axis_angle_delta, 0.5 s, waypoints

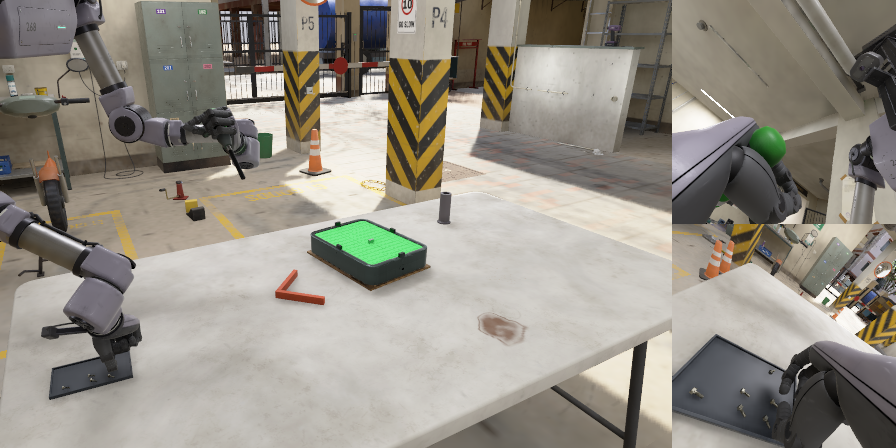R 231 -298 18, 0 1 -100, -20 98 0, 1, tips 15 35 108, 22 58 109, 5 44 74, -11 40 66, -27 38 60. L 361 16 457, -72 -67 17, -54 39 -74, 0, tips 15 -22 123, 19 -28 115, 5 -43 76, -11 -39 75, -27 -36 73. Base. Camera 659 -1131 641, 3 93 -37, 100 -3 -1

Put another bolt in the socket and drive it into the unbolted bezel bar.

right position: 0.5 0.2 -1.5; rotation: -0.01 0.04 1.00 0.5; gripper: 0.1; thumb: 0.0 0.0 0.0; index: -0.1 0.0 0.0; middle: 0.0 0.0 0.0; ring: 0.0 0.0 -0.1; little: 0.0 0.0 0.0
left position: 0.0 0.0 0.1; rotation: 0.39 -0.92 0.00 0.4; thumb: 0.5 -1.8 -0.3; index: -0.1 1.5 -1.4; middle: 0.0 0.1 -0.4; ring: 0.0 -0.1 -0.9; little: 0.0 -0.1 -1.4
base: 0.0 0.0 0.0
